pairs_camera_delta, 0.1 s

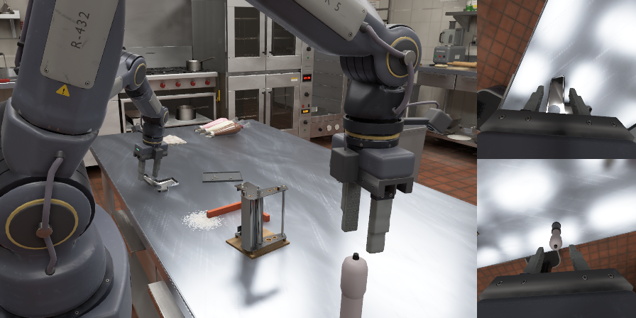R 161 95 544, 0 95 30, 28 29 -92, 50. L -318 56 1473, -19 91 36, 66 -16 74, 50. Base. Camera 529, 0 -96 -30

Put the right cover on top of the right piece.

R: position x=+0 y=+0 z=+0 | L: position x=-2 y=+9 z=+4 | base forward=+0 left=+0 turn_left=+0.0
